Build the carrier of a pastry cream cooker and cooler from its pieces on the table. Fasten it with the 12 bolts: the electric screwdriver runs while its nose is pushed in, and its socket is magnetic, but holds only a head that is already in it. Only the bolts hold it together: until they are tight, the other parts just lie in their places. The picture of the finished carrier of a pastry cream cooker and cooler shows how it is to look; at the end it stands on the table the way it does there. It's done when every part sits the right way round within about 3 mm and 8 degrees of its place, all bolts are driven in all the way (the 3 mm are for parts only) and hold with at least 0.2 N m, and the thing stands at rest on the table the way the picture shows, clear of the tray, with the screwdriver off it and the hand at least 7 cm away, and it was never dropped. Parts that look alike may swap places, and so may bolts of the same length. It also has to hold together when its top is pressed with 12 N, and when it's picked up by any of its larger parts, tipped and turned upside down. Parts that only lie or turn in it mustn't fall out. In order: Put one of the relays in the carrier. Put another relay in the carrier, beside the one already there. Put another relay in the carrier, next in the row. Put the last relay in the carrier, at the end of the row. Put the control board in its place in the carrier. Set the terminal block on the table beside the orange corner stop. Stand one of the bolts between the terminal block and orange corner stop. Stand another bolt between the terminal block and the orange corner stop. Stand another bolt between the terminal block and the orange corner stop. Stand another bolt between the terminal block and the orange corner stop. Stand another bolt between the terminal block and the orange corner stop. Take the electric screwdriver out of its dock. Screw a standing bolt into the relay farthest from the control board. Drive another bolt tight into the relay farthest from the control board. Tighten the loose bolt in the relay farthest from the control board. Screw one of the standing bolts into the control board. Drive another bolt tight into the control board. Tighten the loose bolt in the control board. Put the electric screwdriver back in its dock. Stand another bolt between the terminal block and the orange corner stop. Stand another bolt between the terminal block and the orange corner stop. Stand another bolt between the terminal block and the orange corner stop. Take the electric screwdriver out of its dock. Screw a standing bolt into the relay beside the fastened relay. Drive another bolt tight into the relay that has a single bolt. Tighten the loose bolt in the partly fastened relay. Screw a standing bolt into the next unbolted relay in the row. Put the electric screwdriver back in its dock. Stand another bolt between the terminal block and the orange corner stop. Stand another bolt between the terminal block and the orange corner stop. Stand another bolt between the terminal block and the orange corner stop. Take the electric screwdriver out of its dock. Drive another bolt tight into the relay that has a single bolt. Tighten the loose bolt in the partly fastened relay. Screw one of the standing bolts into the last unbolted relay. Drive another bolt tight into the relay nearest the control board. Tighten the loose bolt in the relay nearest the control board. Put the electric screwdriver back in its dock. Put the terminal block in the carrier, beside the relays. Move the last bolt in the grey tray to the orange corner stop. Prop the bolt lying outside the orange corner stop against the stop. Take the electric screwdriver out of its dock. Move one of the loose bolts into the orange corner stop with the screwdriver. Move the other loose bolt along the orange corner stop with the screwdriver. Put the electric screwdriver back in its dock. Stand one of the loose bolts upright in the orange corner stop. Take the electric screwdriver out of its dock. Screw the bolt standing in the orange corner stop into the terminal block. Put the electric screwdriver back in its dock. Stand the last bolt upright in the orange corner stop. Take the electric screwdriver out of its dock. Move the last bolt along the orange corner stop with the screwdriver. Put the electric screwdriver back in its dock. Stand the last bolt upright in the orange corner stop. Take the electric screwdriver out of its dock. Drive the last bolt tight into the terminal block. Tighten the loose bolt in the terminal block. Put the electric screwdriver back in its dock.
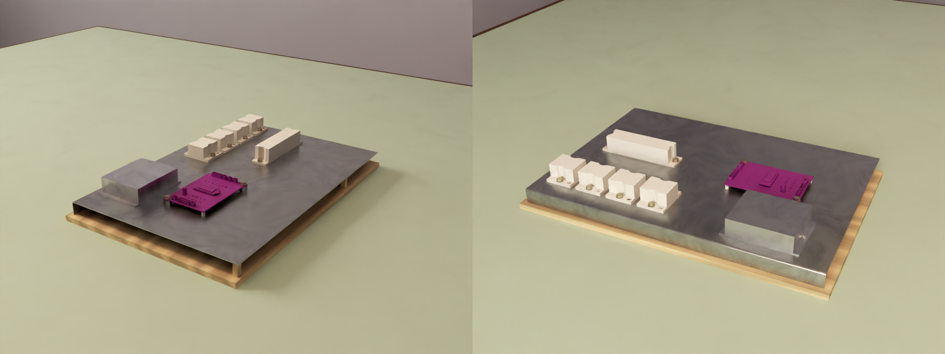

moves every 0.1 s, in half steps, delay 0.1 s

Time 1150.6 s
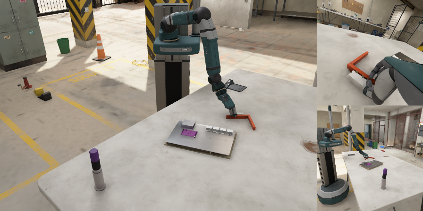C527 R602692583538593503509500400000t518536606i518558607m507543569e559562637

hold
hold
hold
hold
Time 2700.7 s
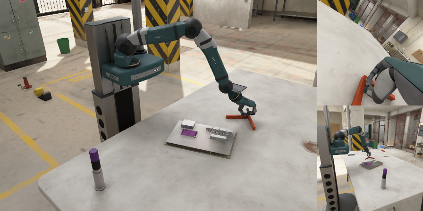C527 R620690577513599503598488482000t518538606i519551608m506544568e540566583

hold
hold
hold
hold
hold
hold
hold
hold
hold
hold
hold
hold
hold
R499500498
hold
R499500498
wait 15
R501500497
hold
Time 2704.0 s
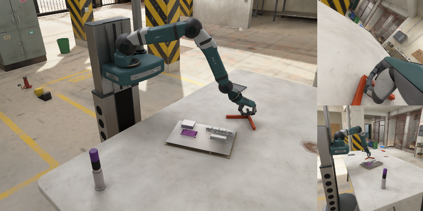C527 R620691577513599503598488482000t518538606i519551608m506544568e540566582

hold
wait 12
Rt500502500
hold
R500500500
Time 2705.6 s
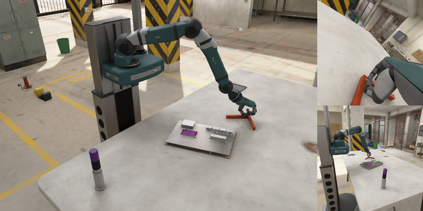C527 R620691577513599503598488482000t518539606i519551608m506544568e540566582

hold
hold
R500500500
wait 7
Rt500502499
hold
hold
hold
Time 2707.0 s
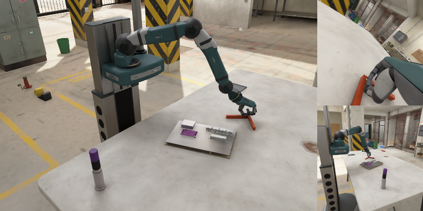C527 R620691577513599503598488482000t518539606i519551608m506544568e540567582

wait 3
R500502500
hold
hold
R498500501
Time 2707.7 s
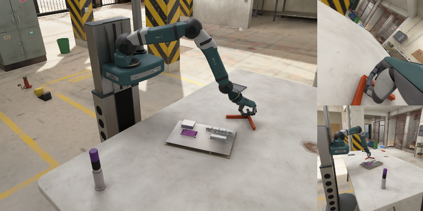C527 R620691577513599503598488482000t518539606i519551608m506544568e540567582

hold
R500500500
hold
hold
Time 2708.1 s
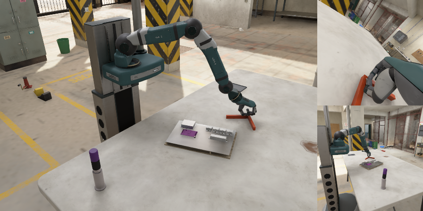C527 R620691577513599503598488482000t518539606i519551608m506544568e540567582

hold
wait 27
R500502500
hold
hold
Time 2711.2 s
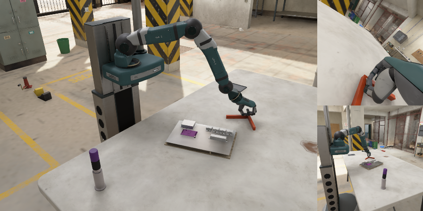C527 R620691577513599503598488482000t518539606i519551608m506544568e540567582

hold
hold
hold
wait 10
R499500498
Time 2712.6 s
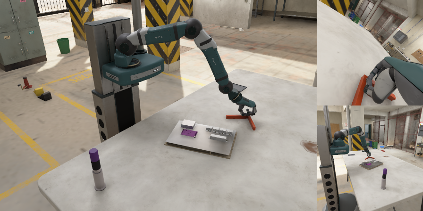C527 R620691577513599503598488482000t518539606i519551608m506544568e540567583

hold
hold
hold
hold
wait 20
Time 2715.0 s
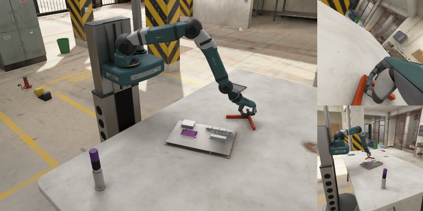C527 R620691577513599503598488482000t518539606i519551608m506544568e540567582

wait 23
Ri500498499
hold
hold
hold
hold
hold
hold
hold
hold
hold
Rt500502498
hold
hold
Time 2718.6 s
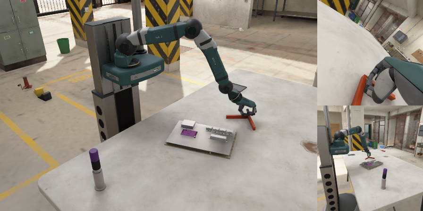C527 R620691577513599503598488482000t518539606i519551608m506544568e540567582

Rt500502499
hold
hold
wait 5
R501502497m500500501
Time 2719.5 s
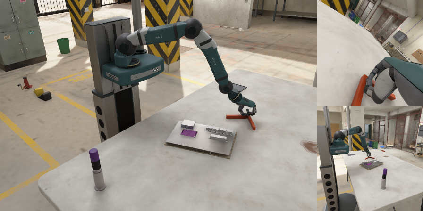C527 R620691577513599503598488482000t518539606i519551608m506544568e540567582

Ri500499500
Rt500501500
Rm500500501
hold
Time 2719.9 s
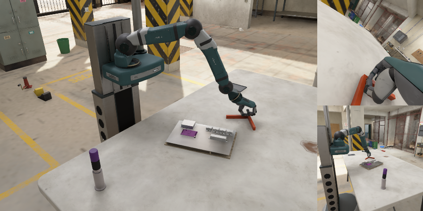C527 R620691577513599503598488482000t518538606i519551608m507544569e540567582

Rm500500502
R499502498
hold
hold
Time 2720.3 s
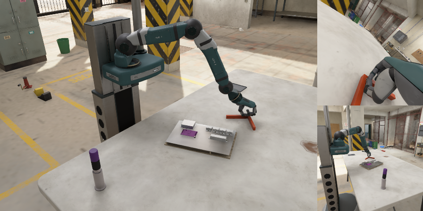C527 R620691577513599503598488482000t518538606i519552608m507544570e540567582

hold
hold
hold
hold
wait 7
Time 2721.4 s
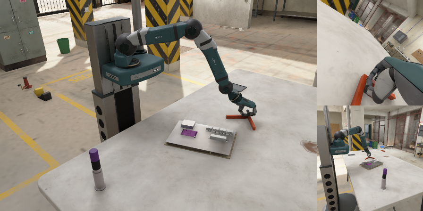C527 R620691577513599503598488482000t518538606i519552608m507544571e540567582

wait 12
Ri500498499
hold
hold
hold
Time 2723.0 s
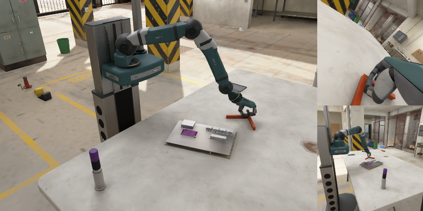C527 R620691577513599503598488482000t518538606i519552608m507544571e540567582

hold
hold
hold
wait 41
R499502498
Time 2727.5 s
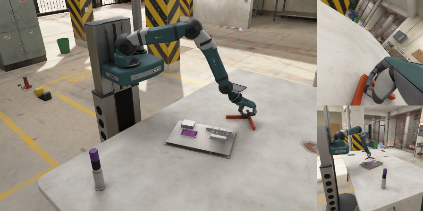C527 R620691577513599503598488482000t518538606i519552608m507544571e540567582

hold
R500502500500500500500
hold
R500500500
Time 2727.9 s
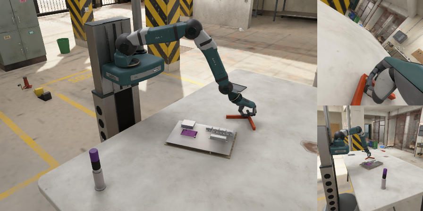C527 R620692576513599503598488482000t518539606i519551608m507544571e540567582

hold
hold
hold
hold
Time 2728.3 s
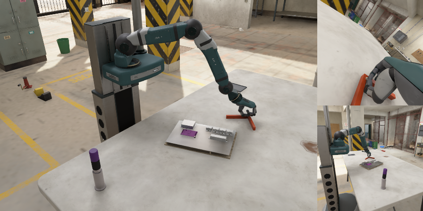C527 R620692576513599503598488482000t518539606i519551608m507544571e540567582

hold
hold
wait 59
Rt500501500i500499500
Rt500498500i500502500
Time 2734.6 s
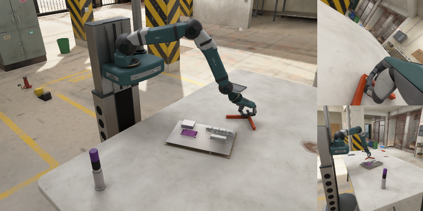C527 R620692576513599503598488482000t518539606i519551608m507544571e540567582

Rt500497500i500503500
Rt500498500i499506500m500500501
Rt500501500
hold
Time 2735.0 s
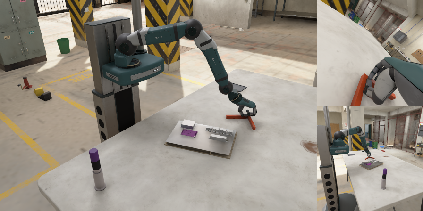C527 R620692576513599503598488482000t518536606i519555608m507544571e540567582

Rt500501500i500501500m500500502
hold
hold
Rm500500501
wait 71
R501500497
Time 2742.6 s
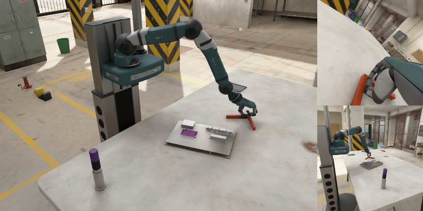C527 R620692576513599503598488482000t518538606i519557608m507544574e540567582

hold
hold
hold
R499500498
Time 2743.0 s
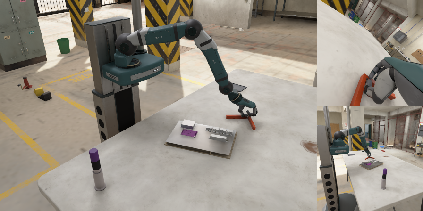C527 R620692576513599503598488482000t518537606i519557608m507544574e540568582

hold
hold
hold
hold
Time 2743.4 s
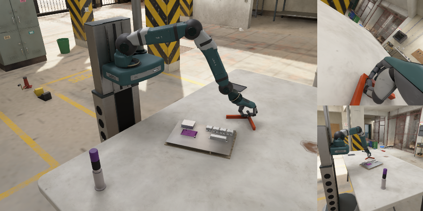C527 R620692576513599502598488482000t518538606i519557608m507544574e540568582

hold
hold
hold
hold
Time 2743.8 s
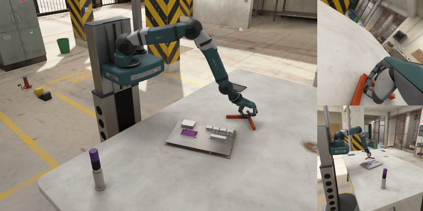C527 R620692576513599502598488482000t518538606i519557608m507544574e540568582

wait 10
Ri500499500
hold
hold
hold
hold
hold
hold
hold
Ri499501500
hold
hold
hold
Ri500499500
Ri500499500
hold
Ri500501500
Ri500501500
hold
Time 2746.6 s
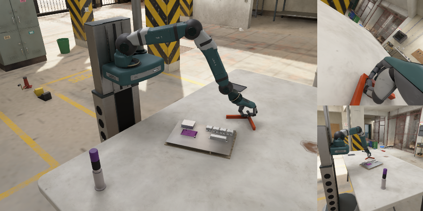C527 R620692576513599502598488482000t518538606i519556608m507544574e540568582

hold
hold
hold
hold
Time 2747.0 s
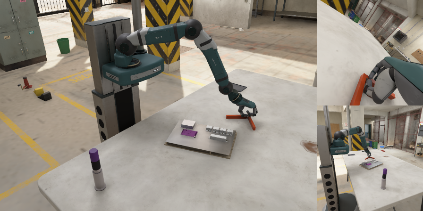C527 R620692576513599502598488482000t518538606i519557608m507544574e540568582

hold
hold
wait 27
R501498497
hold
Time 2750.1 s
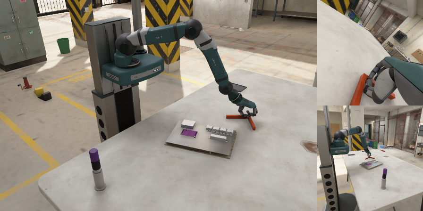C527 R620692576513599502598488482000t518538606i519557608m507544574e540568582

R498498497
R498498497
R500498496500500500500t500498500i500502500
R500498496
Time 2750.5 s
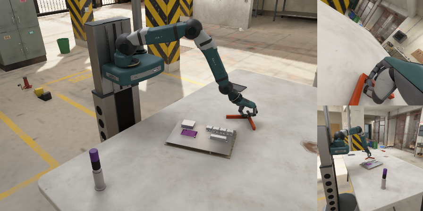C527 R620691575513599502598488482000t518538606i519557608m507544574e540567582

R497496495
R497490495
R498486492498500501500t500497500i499502500
R499484491
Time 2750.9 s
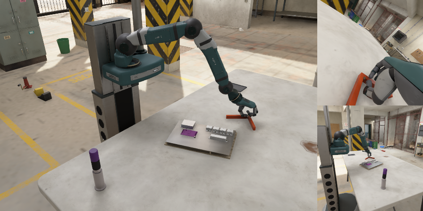C527 R620690574513599502597488482001t518536606i519559608m507544574e539565581

R499484491t500498500
R498484492
R499486494
R500492496
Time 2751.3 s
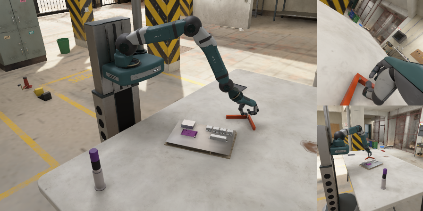C527 R619686572513599501597488481004t518533606i518560608m507544574e538563580

R499496498500500500500
hold
R500500500
hold
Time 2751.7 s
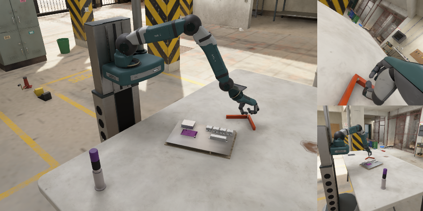C527 R619686572513599501597488481004t518533606i518560608m507544574e538562580

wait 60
R497498495
R486494476495498499500
R472490454488496500500
R460484436484496500500
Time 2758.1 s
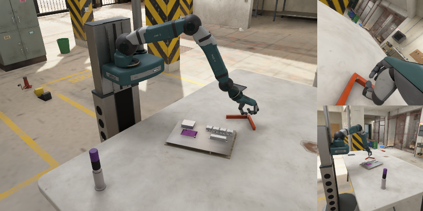C527 R617685568513599498598487483004t518533606i518560608m507544574e537560578

R451480425482496501500
R445478423480496502500
R443478424480496505500
R441480424480496505500
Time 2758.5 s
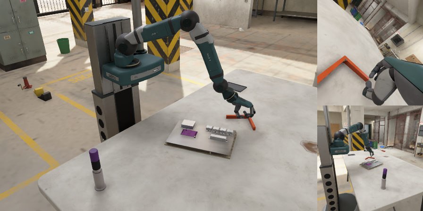C527 R607681552512598485598486488004t518533606i518560608m507544574e533553570

R436482424480496505500
R435482425480496505500
R433480426480496505500
R429480428481498507500
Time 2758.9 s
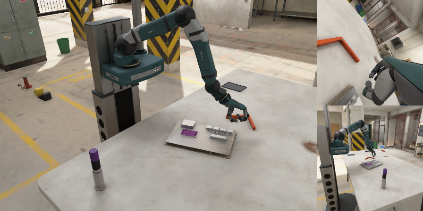C527 R593676536510595470599488493004t518533606i518560608m507544574e527547562

R428478429479498508500
R427476432479498508500
R425478433480498510500
R422480435480498510500
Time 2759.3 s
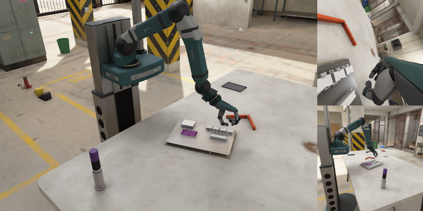C527 R577671521506590456600492496004t518533606i518560608m507544574e519541555

R417480435480500510500
R417482438481500511500
R419480441479500512500
R416480445480500514500
